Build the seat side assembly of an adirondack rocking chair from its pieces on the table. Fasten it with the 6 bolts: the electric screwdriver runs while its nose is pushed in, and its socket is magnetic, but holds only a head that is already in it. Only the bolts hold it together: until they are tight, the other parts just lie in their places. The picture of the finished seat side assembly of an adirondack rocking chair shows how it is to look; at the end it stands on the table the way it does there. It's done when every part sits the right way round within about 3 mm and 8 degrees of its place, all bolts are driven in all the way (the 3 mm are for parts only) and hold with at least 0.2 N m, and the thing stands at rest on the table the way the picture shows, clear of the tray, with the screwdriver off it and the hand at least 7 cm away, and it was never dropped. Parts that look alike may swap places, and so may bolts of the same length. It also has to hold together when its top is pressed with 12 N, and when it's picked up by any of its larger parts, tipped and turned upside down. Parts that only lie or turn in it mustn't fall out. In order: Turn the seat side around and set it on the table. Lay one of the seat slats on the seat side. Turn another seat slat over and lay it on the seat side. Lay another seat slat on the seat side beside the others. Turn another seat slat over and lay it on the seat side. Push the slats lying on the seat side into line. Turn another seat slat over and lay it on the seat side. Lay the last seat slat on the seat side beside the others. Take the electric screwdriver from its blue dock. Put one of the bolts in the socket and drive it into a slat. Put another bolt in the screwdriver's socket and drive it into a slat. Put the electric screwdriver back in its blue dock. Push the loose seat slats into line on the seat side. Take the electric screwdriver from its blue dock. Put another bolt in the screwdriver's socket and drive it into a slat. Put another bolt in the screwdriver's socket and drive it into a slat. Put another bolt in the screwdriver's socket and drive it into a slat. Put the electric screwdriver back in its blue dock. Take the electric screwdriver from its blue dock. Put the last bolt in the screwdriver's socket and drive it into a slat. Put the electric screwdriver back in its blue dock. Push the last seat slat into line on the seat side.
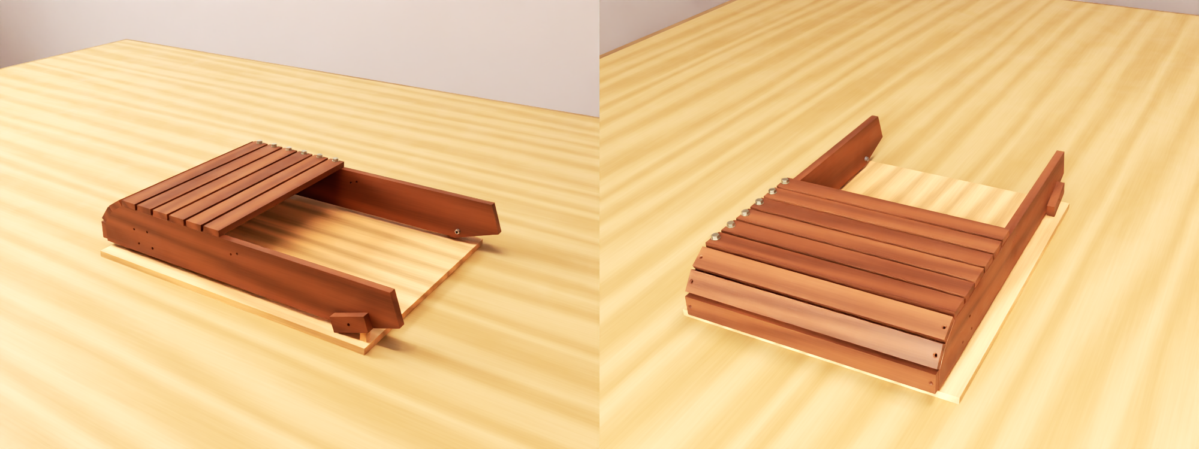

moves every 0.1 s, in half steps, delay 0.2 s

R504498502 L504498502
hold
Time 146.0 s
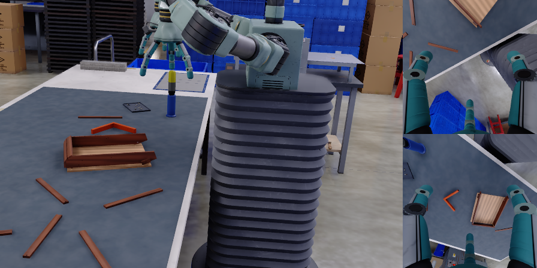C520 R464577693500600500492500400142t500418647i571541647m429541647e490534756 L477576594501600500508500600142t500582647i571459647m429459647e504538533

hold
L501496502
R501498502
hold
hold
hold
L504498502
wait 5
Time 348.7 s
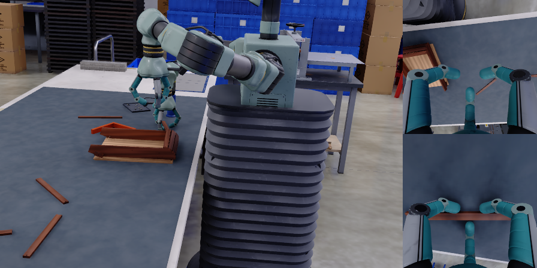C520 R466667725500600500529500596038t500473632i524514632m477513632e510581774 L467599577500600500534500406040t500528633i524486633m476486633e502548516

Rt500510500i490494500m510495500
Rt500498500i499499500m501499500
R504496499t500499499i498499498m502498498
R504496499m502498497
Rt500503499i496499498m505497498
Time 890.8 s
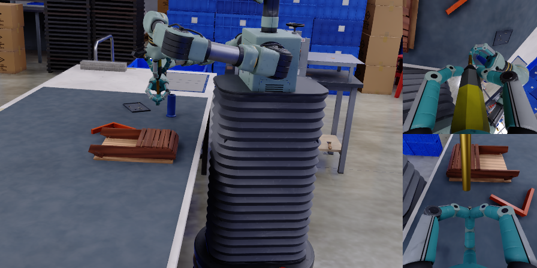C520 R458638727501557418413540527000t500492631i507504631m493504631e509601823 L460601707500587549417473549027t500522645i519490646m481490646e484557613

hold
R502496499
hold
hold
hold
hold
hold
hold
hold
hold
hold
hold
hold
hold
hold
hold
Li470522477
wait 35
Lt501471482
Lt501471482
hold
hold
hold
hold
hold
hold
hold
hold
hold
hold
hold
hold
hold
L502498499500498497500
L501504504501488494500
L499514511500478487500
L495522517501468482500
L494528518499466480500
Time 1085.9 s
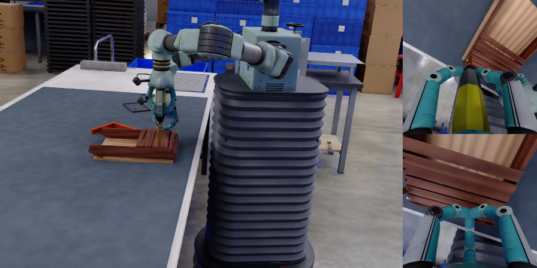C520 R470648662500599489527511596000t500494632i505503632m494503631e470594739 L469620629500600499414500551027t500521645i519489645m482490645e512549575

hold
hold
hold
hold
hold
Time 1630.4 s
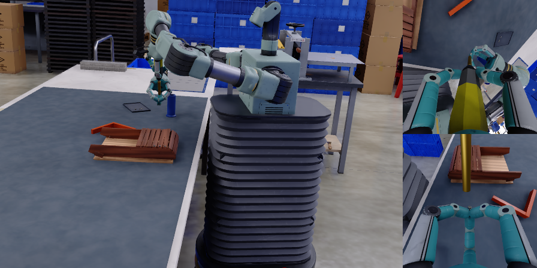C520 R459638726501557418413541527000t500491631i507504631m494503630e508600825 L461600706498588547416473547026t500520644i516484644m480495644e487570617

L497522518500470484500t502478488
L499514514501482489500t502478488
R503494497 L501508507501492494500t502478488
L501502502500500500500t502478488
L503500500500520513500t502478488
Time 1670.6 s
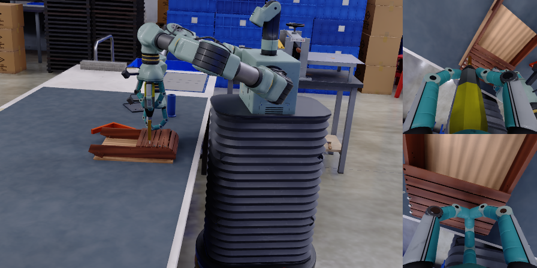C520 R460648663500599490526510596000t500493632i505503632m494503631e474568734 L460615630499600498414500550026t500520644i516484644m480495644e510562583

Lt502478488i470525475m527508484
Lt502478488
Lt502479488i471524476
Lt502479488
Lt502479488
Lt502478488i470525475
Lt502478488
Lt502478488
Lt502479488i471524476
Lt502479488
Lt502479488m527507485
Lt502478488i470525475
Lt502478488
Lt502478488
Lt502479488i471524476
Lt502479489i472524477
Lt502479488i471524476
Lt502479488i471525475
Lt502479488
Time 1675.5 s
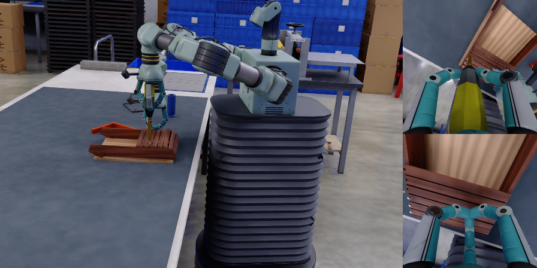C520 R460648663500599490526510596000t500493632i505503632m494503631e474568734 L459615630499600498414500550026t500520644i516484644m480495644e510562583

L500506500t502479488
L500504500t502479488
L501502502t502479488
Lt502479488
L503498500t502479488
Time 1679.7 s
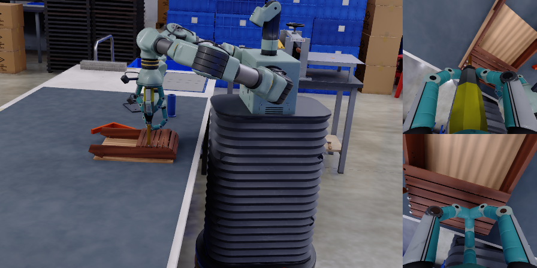C520 R460648663500599490526510596000t500493632i505503632m494503631e474568734 L459619629499600498414500550026t500520644i516484644m480495644e510564582

Lt502479488i471525475
Lt502479489i470525475
Lt502479489
Lt502479488
Lt502479489i471524476
Lt502479489
Lt502479488i471525475
Lt502479488
Lt502479489m527507485
Lt502479488
Lt502479488
Lt502479488
Lt502479488
Lt502478488i470525475
Lt502478488
Lt502479488
Lt502479488i471524476
Lt502479489
Lt502479488i470525475
Lt502479489
Lt502479488i471525475
Lt502479489
Lt502479489i471524476
Lt502479488i471525475
Lt502479488
Lt502479489
Lt502479488
Lt502479488i470525475
Lt502479488
Lt502479488
Lt502479488
Lt502479488
Lt502479488
Lt502479488
Lt502479488
Lt502479488
Lt502479488
Lt502479488
Lt502479488
Lt502479488
Lt502479488
Lt502479488
L501496504t502479488
L501494504t502479488
L502492506t502479488
Lt502479488
L504492505t502479488
L504492505t502479488
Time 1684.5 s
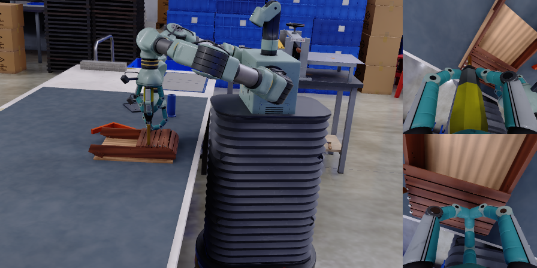C520 R460648663500599490526510596000t500493632i505503632m494503631e474568734 L459619630499600498414500550026t500520644i516484644m480495644e510564582

L504494505t502479488
L503496503t502479488
L503500503t502479488
Lt502479488
L504500502t502479488
Lt502479488
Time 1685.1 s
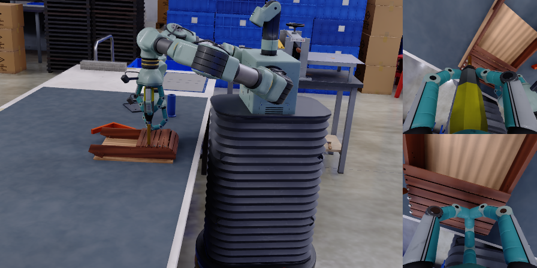C520 R460648663500599490526510596000t500493632i505503632m494503631e474568734 L459619630499600498414500550026t500520644i516484644m480495644e509564582

Lt502479488i471524475
L501498502t502479488m527508484
Lt502479488i470525475
Lt502479488
Lt502478488
Lt502478488
Lt502478488
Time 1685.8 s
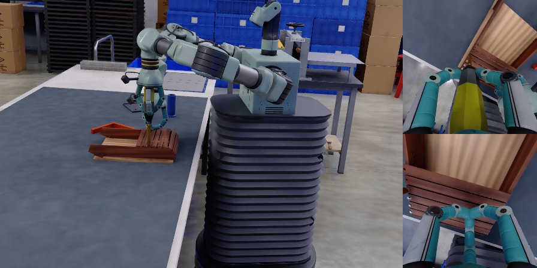C520 R460648663500599490526510596000t500493632i505503632m494503631e474568734 L459619630499600498414500550026t500520644i516484644m480495644e510564582

Lt502479488i471524476
Lt502479488
Lt502479488
Lt502479488i470525474
Lt502478488
Lt502478488
Lt502478488i471525475
Lt502478488
Lt502479488
Lt502479488
Lt502479488
Lt502478488i470525475
Lt502478488
Lt502478488
Lt502478488i471525475
Lt502479488
Lt502479489i471525476
Lt502479488
Lt502478488i470525475
Lt502479488i471525475
Lt502479488
Lt502479488
Lt502478488
Lt502478488i470525474
Lt502478488i470525475
Lt502478488i471525475
Lt502479488
Lt502479489i471525476
Lt502479488i471525475
Lt502479488
Lt502479488
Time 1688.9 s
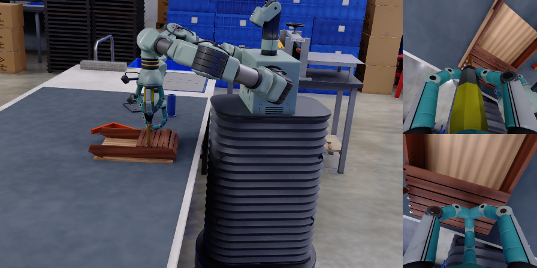C520 R460648663500599490526510596000t500493632i505503632m494503631e474568734 L459619630499600498414500550026t500520644i516484644m480495644e510564582

Lt502478488
Lt502478488i470525474
Lt502478488
Lt502478488i471525475
Lt502479488
Lt502479488
Lt502479488
Lt502478488
Lt502478488i470525474
Lt502478488
Lt502478488i471525475
Lt502479488
Lt502479488
Lt502479488
Lt502478488
Lt502478488i470525474m528507484
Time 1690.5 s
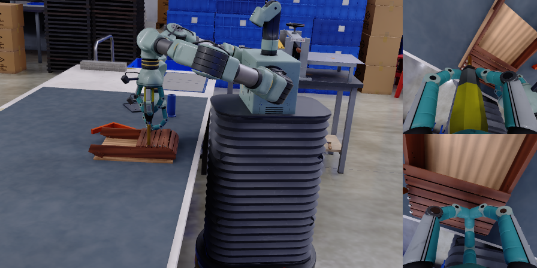C520 R460648663500599490526510596000t500493632i505503632m494503631e474568734 L459619630499600498414500550026t500520644i516484644m480495644e510564582

Lt502478488
Lt502479488i471525475
L503502503t502479488i471525476
L504506502t502479489
L503510503t502479488i471525475
L503512503t502479488
L501512502t502479488i471525476
L501512502t502478488
Lt502478488m528508484
L501512502t502478488
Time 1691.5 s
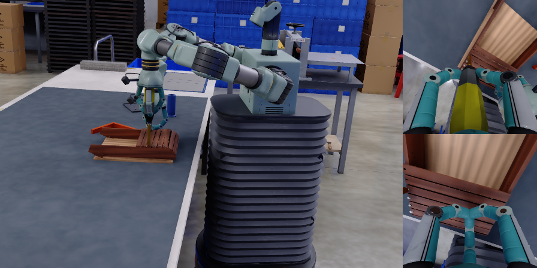C520 R460648663500599489526510596000t500493632i505503632m494503631e474568734 L459620630499600498414500551026t500520644i516484644m480495644e509565582

L501516502t502478488
L501518502t502478488
L501522502t502478488
L502524499t500477487i472523478m533512478
L502528499
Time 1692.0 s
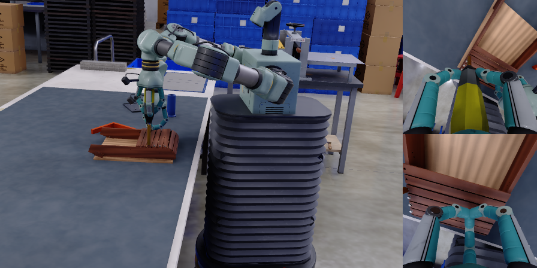C520 R460648663500599489526510596000t500493632i505503632m494503631e474568734 L459621630498600498414500550026t500520644i515484644m480496644e509565582

L502530499
L502534499m533511479
L502536499
L502536499
L502538499
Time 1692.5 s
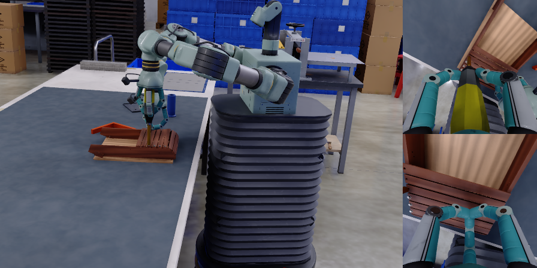C520 R460648663500599489526510596000t500493632i505503632m494503631e474568734 L459621631498600498414499550026t500519644i514483643m480497643e509566582

hold
hold
hold
hold
L502538496
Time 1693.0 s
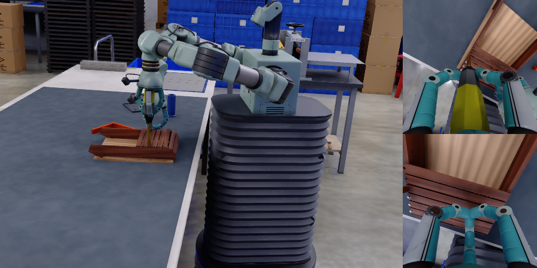C520 R460648663500599489526510596000t500493632i505503632m494503631e474568734 L459621631498600497414499550026t500519643i514483643m480497643e509566582

hold
hold
L502538496
hold
hold
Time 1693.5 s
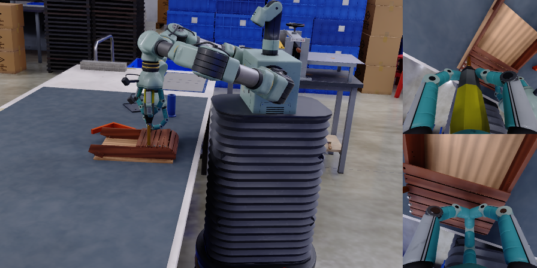C520 R460648663500599489526510596000t500493632i505503632m494503631e474568734 L459621631498600497414499550026t500519643i514483643m480497643e509566582

L505538496
L505540496
hold
hold
hold
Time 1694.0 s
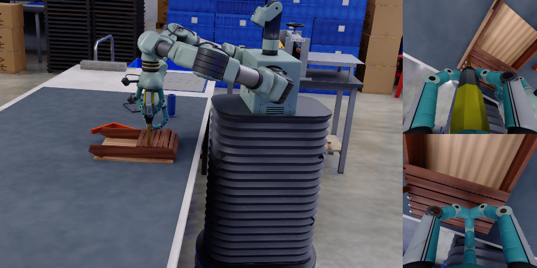C520 R460648663500599489526510596000t500493632i505503632m494503631e474568734 L459622631498600498414499550026t500519643i514483643m480497643e509566582

hold
L503540497
hold
L503540497
hold
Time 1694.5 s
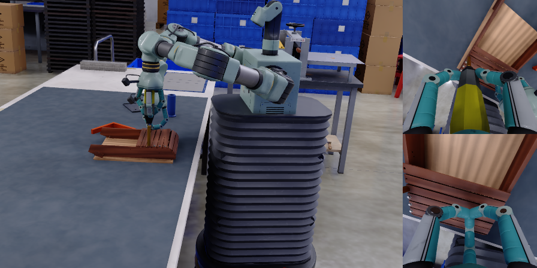C520 R460648663500599489526510596000t500493632i505503632m494503631e474568734 L459622631497600498414499550026t500519643i514483643m480497643e509566582

L502540496
hold
hold
L503540497
hold
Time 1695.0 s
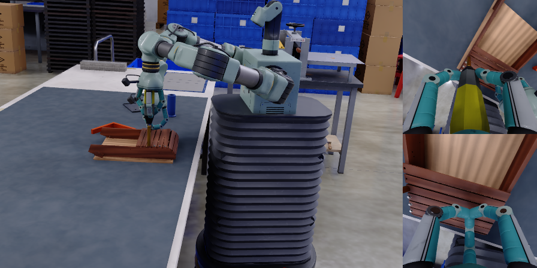C520 R460648663500599489526510596000t500493632i505503632m494503631e474568734 L459622631498600498414499550026t500519643i514482643m480497643e509567582

hold
L503540497
hold
Li479528481
hold
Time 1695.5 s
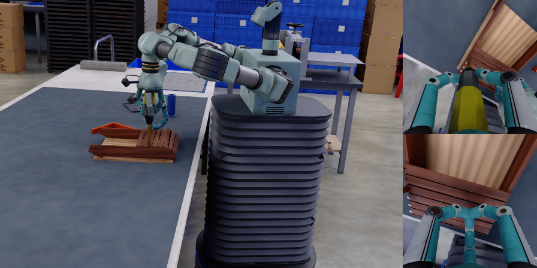C520 R460648663500599489526510596000t500493632i505503632m494503631e474568734 L459622630497600497413499550027t500519643i509479642m478501642e509567581

Li478528481
hold
hold
hold
hold
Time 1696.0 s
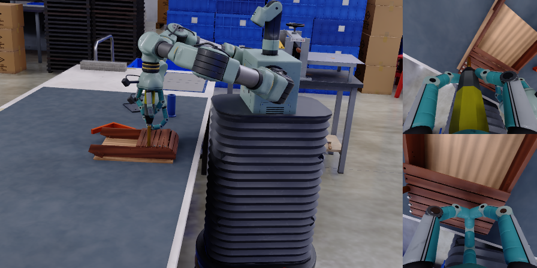C520 R460648663500599489526510596000t500493632i505503632m494503631e474568734 L459622630497600497414499550027t500519643i509479642m478500642e509567582

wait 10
L506536498
L506530498
L506520498
L506508501
L506498501
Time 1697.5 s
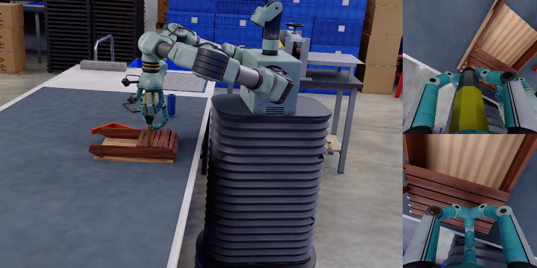C520 R460648663500599489526510596000t500493632i505503632m494503631e474568734 L459622630497600497414499550027t500519643i510479642m478501642e509566582

L506490501
L510488500503500503500
L517490496505500509500
L528496493508500519500
L537500488511500527500m534507480
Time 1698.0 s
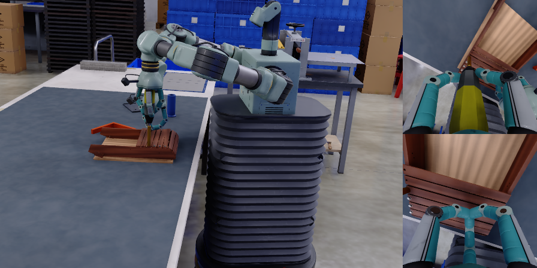C520 R460648663500599490526510596000t500493632i505503632m494503631e474568734 L459621630498600498414499550026t500520644i510480643m478500643e510566580

L544502485513500536500t500478488i477526480
L547504482515500537500m533507480
L549508481516500539500
L549510481516500539500i477525480
L549512484516500539500m533507481
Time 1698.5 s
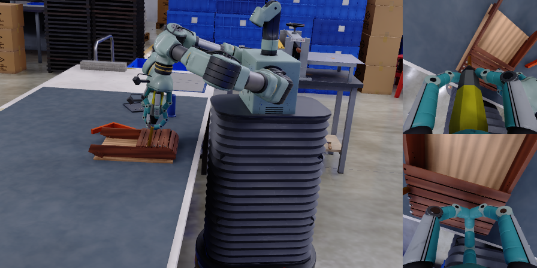C520 R460648663500599489526510596000t500493632i505503632m494503631e474568734 L466621627477597506416477549026t500520644i511481643m478500643e523573567

L546512486515500537500
L538504490510500531500
L526494494506500521500t500479488m532508481
L514484499503502513500
L505480503
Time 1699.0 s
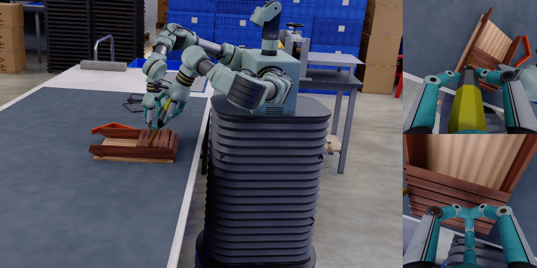C520 R460648662500599490526510596000t500493632i505503632m494503631e474568734 L474624624454588515425453546026t500520644i511480643m478500643e539582557

L504482505501500502500i476524480
hold
hold
hold
Lt500479489
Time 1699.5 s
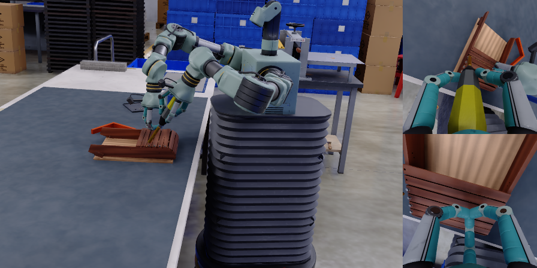C520 R460648663500599489526510596000t500493632i505503632m494503631e474568735 L475621624451586516427449545026t500520644i511480643m478500643e541582557

hold
hold
hold
hold
Lm531509481
Li476524480
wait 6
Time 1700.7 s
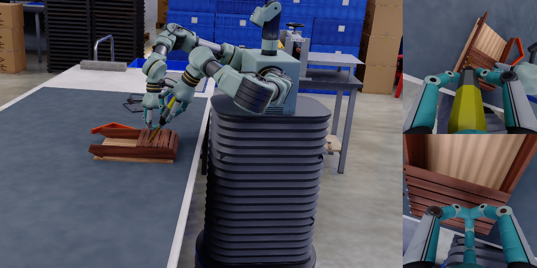C520 R460648663500599490526510596000t500493632i505503632m494503631e474568735 L475621624451586516427449545027t500519644i510480643m478500643e541581557

Lm531509482
Lt500480489
hold
Li477523481
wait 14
Lm530509482
hold
hold
hold
hold
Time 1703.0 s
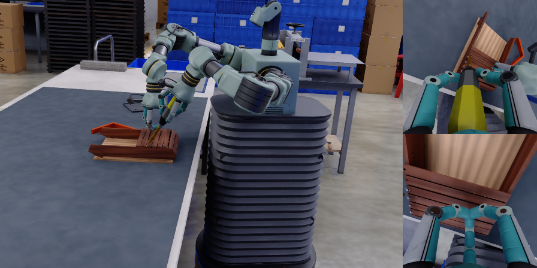C520 R460648663500599490526510596000t500493632i505503632m494503631e474568735 L475621624451586516427449545027t500519644i510480643m478500643e541581557

hold
hold
hold
hold
hold
Lt500480490
hold
hold
hold
Lt500481490m530508483
Li479523482
hold
Lm529507484
Li479523483
Lt500482491
hold
hold
hold
hold
hold
Li480522483
Lm528507485
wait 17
Li480523483
hold
hold
hold
hold
hold
hold
hold
hold
hold
R503492503 L501488504
R503480503 L499476506
R501460507 L499456511
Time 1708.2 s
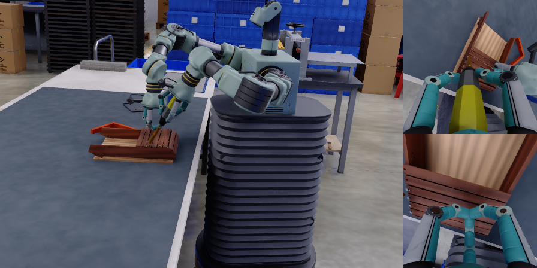C520 R460648663500599490526510596000t500493632i505503632m494503631e474568735 L475621624451586516427449545027t500520644i510480643m478500643e541581557

R500438516500502500500 L500432516
R497422528500508500500t500506496i492496493m509495493 L499412527502502499500
R491412546500520497500t500500498i498499497m503499497 L496398542502502496500
R486420568502540496500t500493500i505503500m495503500 L491396562505504491500
R482438592501562494500t500491501i508505501m493505501 L487406583509506485500e432432555
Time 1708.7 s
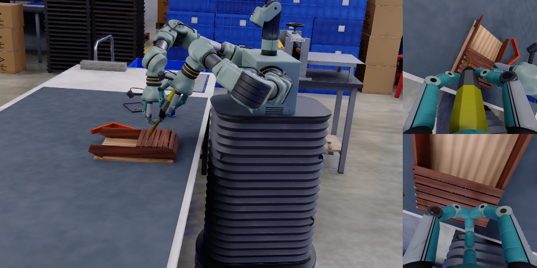C520 R459639665500599490528510595000t500493632i505503632m494503631e476561738 L474612627451586517427449545027t500520644i510480643m478500643e537575560

R478460613502580493500t500493501 L483420603513508481500
R475476628504596492500 L479432620515510477500
R471486636504604492500 L476440630517512476500
R468490639504608492500 L475444634518512475500
R467494643504610492500 L476446635520512474500
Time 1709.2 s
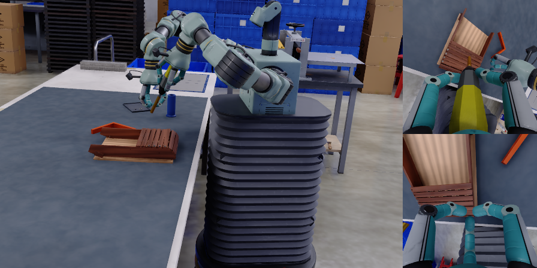C520 R455629684500600491569507572014t500485632i513508633m487507632e479554756 L471595644462589525423454545027t500520644i510480643m478500643e521563572

R469496646504610492500 L477444634520510474500
R474498649504610492500 L480446634518510475500
R477500647504610492500e534498596 L480450634518510475500m528506486
R478498644504610492500 L482456628517510476500t500482491
R472496641505610493500 L482460615515510477500i481523484m527506486
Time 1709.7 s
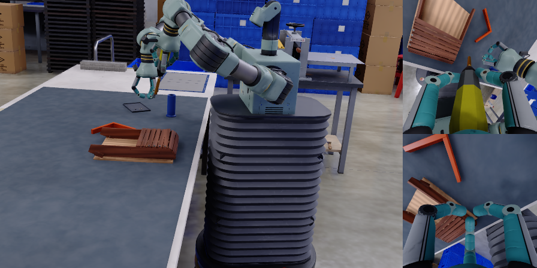C520 R448629712499600493600501506015t500484632i513508633m487508632e484554778 L466585671480590538419463546027t500520644i510480643m478501643e505557592

R470494638503612495500 L483466591513508481500
R467496635505610496500e528522573 L487472567510506487500
R470500635505610496500 L490482542508504491500t500482491
R473502635505610496500e522544572 L496488521i481522484m526505487
R476504638505610496500 Lt500483491
